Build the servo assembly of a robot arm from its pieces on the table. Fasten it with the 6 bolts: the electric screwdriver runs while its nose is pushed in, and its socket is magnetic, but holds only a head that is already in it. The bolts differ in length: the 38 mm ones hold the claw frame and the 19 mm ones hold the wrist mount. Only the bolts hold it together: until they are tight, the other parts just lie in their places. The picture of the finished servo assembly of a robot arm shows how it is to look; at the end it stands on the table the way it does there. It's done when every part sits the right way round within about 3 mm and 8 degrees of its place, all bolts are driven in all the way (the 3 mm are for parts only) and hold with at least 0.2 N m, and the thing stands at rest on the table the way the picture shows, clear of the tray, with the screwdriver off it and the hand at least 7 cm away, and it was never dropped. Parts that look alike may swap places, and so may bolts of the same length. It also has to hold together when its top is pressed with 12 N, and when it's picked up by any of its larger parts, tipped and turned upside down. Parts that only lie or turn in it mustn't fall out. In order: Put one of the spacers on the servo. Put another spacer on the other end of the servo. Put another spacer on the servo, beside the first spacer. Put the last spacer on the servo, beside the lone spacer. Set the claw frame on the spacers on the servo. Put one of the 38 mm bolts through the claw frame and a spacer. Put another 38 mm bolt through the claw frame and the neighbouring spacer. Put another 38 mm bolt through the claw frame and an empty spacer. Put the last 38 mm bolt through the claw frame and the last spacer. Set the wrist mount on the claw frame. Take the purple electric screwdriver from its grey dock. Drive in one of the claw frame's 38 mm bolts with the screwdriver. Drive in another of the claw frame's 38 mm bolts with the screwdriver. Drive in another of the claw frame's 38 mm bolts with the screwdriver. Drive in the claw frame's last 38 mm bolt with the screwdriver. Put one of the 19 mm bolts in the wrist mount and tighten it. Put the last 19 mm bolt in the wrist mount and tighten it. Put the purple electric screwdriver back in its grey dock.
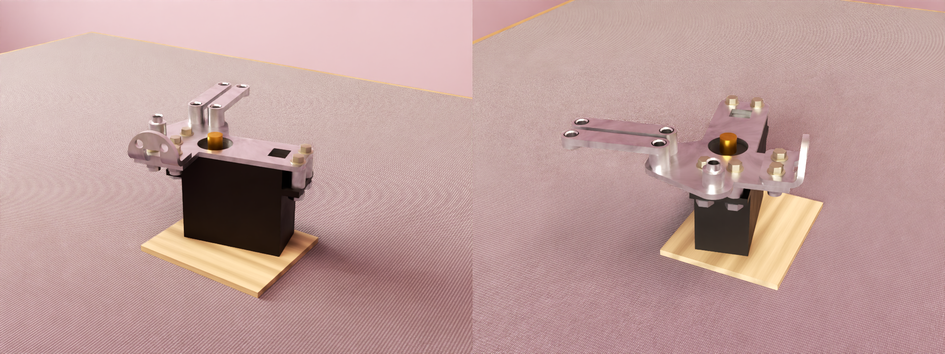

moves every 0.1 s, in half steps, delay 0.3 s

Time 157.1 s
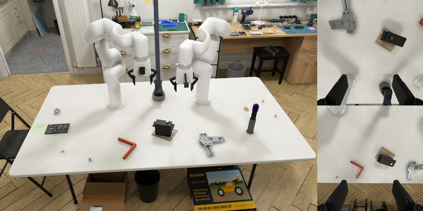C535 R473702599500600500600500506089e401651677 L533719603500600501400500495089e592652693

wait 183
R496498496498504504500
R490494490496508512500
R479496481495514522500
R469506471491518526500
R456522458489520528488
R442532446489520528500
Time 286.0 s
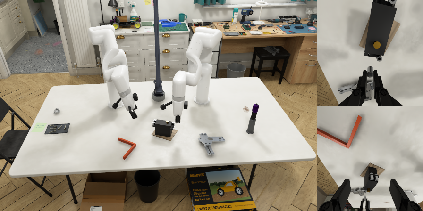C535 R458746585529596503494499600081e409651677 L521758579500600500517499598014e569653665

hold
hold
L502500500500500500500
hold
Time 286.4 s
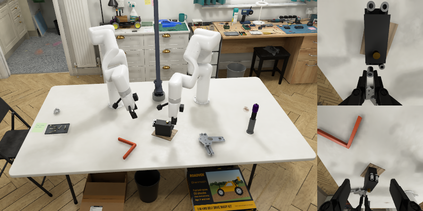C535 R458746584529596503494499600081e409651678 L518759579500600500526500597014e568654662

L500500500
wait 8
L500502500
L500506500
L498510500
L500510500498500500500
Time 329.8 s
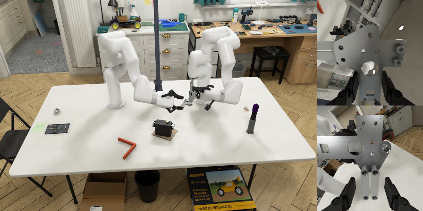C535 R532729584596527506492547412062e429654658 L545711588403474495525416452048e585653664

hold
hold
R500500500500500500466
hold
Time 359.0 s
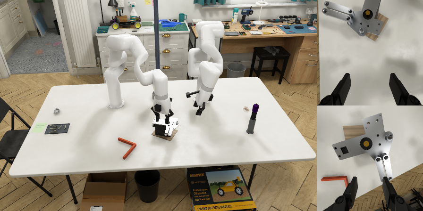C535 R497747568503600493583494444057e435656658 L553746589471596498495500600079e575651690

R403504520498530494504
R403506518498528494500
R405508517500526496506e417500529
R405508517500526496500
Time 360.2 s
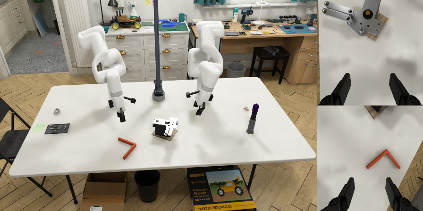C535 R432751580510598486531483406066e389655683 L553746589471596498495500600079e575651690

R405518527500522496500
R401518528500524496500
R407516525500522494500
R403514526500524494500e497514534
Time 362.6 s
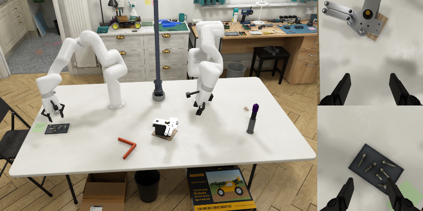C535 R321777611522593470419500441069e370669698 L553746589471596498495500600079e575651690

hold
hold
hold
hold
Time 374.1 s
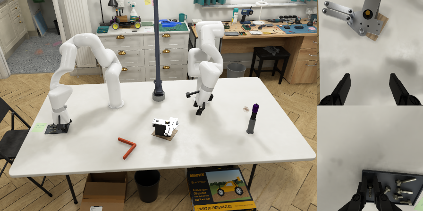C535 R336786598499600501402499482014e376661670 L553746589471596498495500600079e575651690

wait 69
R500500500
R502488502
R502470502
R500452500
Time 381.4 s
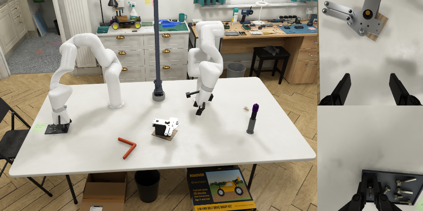C535 R336786598499600501402499482014e376661670 L553746589471596498495500600079e575651690

R500444500500500498500
R500446500
R498450498e544482496
R500472498
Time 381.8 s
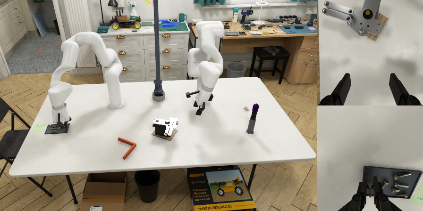C535 R336779598499600501402499482014e383657671 L553746589471596498495500600079e575651690

R498490498
hold
hold
hold
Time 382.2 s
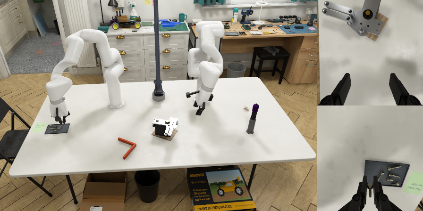C535 R336771598500600501402500482014e389655671 L553746589471596498495500600079e575651690

hold
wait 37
R500488502
R500470502
R498460500
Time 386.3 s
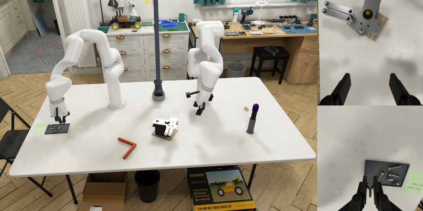C535 R336771598500600501402500482014e389655671 L553746589471596498495500600079e575651690

R498458500
R500472502
R502486500
hold
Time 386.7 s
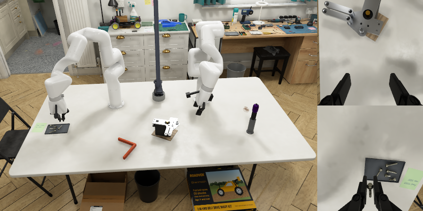C535 R335764598500600501402500482014e397652669 L553746589471596498495500600079e575651690

hold
hold
hold
hold
hold
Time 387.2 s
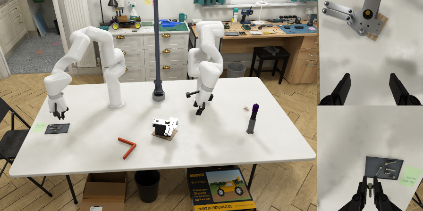C535 R336762598500600501402500482014e400652667 L553746589471596498495500600079e575651690

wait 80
R502500498500498500500
R508498494500496500500
R515498485500494500500
R523496481498492498500e502500500
R527494477498490498500e502500504
R535492473498486498500e504500504
R543490468500484498500e504498504
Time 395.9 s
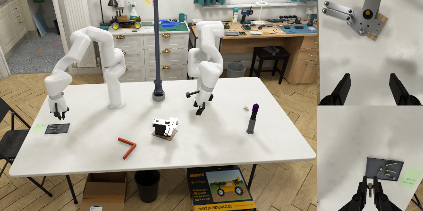C535 R338762596500600501402500479014e401652667 L553746589471596498495500600079e575651690

R545488468500484498500e506498504
R551486464498482498500e508498504
R553484466498480498500e512498504
R557484468498478498500e514498503
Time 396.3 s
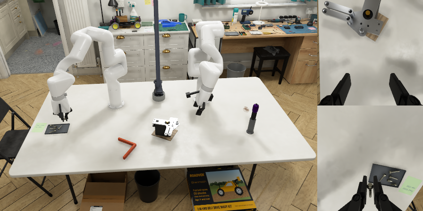C535 R346760590501600500405501469014e402652668 L553746589471596498495500600079e575651690

R559484468500478500500
R561484470500478500500e516498501
R559484472500480502500
R555488478500480502500e518498499
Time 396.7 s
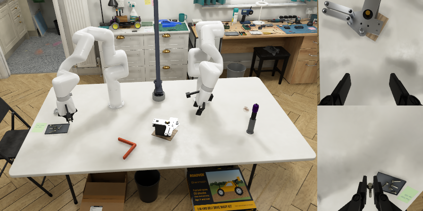C535 R359756582502600499412501453014e404651669 L553746589471596498495500600079e575651690

R555490480500480502500
R549492484502482502500e518498497
R544492486502484500500
R538494489502488500500
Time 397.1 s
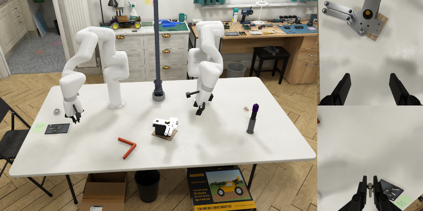C535 R371753577501600499420500441014e408651669 L553746589471596498495500600079e575651690

R528496493502490502500e512500498
R524498493502492502500
R514500497500496500500
R506500498500498500500
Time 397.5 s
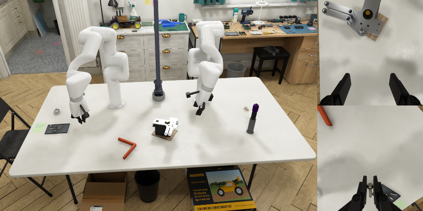C535 R378752575500600500425500434014e410651669 L553746589471596498495500600079e575651690

hold
R500500500
hold
hold
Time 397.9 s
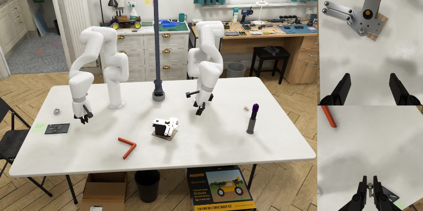C535 R381752574499600501427500431014e411651669 L553746589471596498495500600079e575651690

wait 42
R504498500500498498500
R516494501504490490500
R530490503507484484500
R542490504509480478500
R550492508509476472500
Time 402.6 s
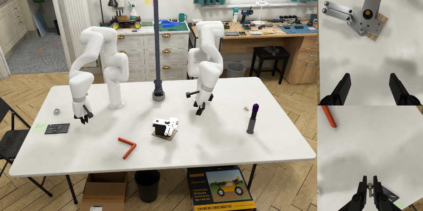C535 R382752574501600501428501430014e411651669 L553746589471596498495500600079e575651690

R556490508509476470500
R564490510509476470500
R574490509507476470500
R578494511505478470500
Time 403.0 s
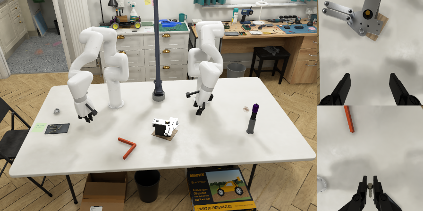C535 R393750576520598510444519419014e410651666 L553746589471596498495500600079e575651690

R582492509505478468500
R586490507503478468500
R588492507503478468500
R594496511501478468500
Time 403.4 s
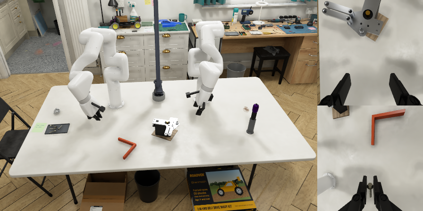C535 R407748578536592517461531413014e410651663 L553746589471596498495500600079e575651690

R596502511501482466500
R598502510499482466500
R601500512499482466500
R596494509497484466500
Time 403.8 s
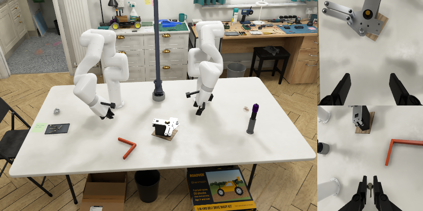C535 R427746580552581525484538409014e411652660 L553746589471596498495500600079e575651690

R592498509497484464500
R594500511495484464500
R582500509495488466500
R580500511495488464500
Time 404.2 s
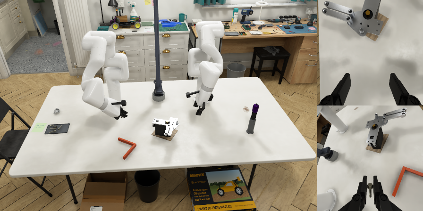C535 R448746582567566532506539408014e412653654 L553746589471596498495500600079e575651690

R574502509493488462500
R568506506493490464500
R560510504493492464500
R558512506493492462500e492524452
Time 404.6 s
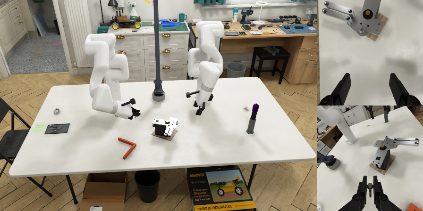C535 R468746584580546538527529408014e413656647 L553746589471596498495500600079e575651690

R550514504491494462500
R540514503491496464500
R526518501493496470500
R514518499495498476500
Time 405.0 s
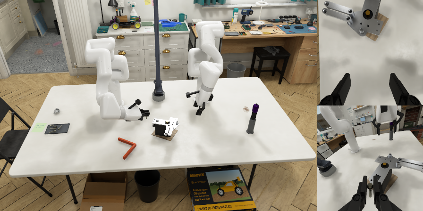C535 R479748585587528541538516409014e412661637 L553746589471596498495500600079e575651690

R506510500
hold
hold
R500500502500500500500
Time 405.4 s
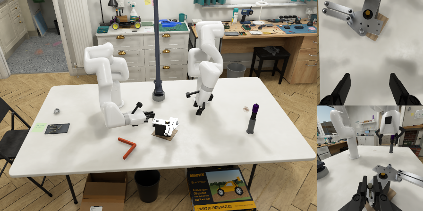C535 R485751586590512543542503410014e411666629 L553746589471596498495500600079e575651690

hold
R500500500
hold
hold
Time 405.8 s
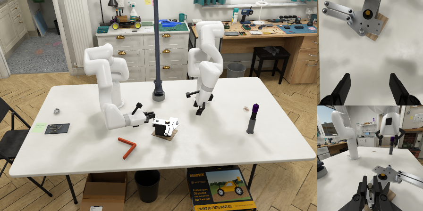C535 R485751586590512542542503409014e411666629 L553746589471596498495500600079e575651690

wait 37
R498502498
R496504498
R498504498
R500504498
R502504500
R502502500
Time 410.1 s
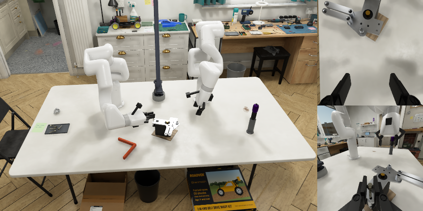C535 R484752585590512542542503409014e411666629 L553746589471596498495500600079e575651690

R502502500
hold
R500502502
R500502502
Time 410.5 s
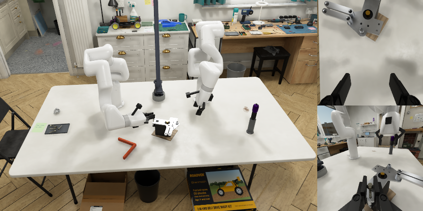C535 R485752585590512542542503409014e411667628 L553746589471596498495500600079e575651690

R500504500
hold
R500500500
hold
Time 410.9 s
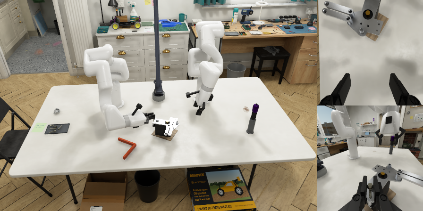C535 R485753585590512542542503409014e411667628 L553746589471596498495500600079e575651690

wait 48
R500498500
R500496500
hold
hold
